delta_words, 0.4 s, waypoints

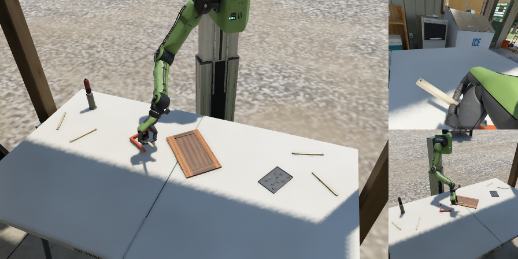R -233 1096 1174, 13 91 -39, -91 -4 -40, 0, tips 18 36 106, 19 57 107, 6 44 64, -10 42 57. Base. Camera 1197, -1 65 76, 100 1 0

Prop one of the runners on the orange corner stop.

R left 43 down 2 away 31 tipnear 1 cw 4 tipleft 1 close 1t500503499i500497498m500500500r500500500 B487500536
